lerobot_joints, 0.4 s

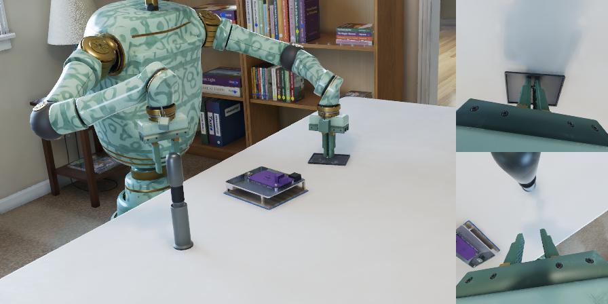R joints 60 64 -38 110 131 -139 119, 460 -373 923, -1 0 -100, -50 -87 0, 33. L joints 74 35 -74 79 101 -101 -8, 567 213 776, 0 -5 -100, 99 14 0, 6. Torso joints 255. Base. Camera 1507 -1424 1476, -59 73 -34, 79 61 -8
{"right_j1.pos": 59.8, "right_j2.pos": 63.7, "right_j3.pos": -38.1, "right_j4.pos": 109.9, "right_j5.pos": 130.8, "right_j6.pos": -138.6, "right_j7.pos": 119.2, "right_grip.pos": 30, "left_j1.pos": 74.2, "left_j2.pos": 34.7, "left_j3.pos": -74.2, "left_j4.pos": 79.4, "left_j5.pos": 101.5, "left_j6.pos": -100.8, "left_j7.pos": -8.3, "left_grip.pos": 6, "t1.pos": 255.2, "forward.pos": 0.0, "left.pos": 0.0, "turn_left.pos": 0.0}

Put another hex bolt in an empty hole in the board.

{"right_j1.pos": 59.8, "right_j2.pos": 63.7, "right_j3.pos": -38.1, "right_j4.pos": 109.9, "right_j5.pos": 130.8, "right_j6.pos": -138.6, "right_j7.pos": 119.2, "right_grip.pos": 30, "left_j1.pos": 74.3, "left_j2.pos": 34.7, "left_j3.pos": -74.1, "left_j4.pos": 79.8, "left_j5.pos": 101.7, "left_j6.pos": -100.7, "left_j7.pos": -7.6, "left_grip.pos": 3, "t1.pos": 255.2, "forward.pos": 0.0, "left.pos": 0.0, "turn_left.pos": 0.0}
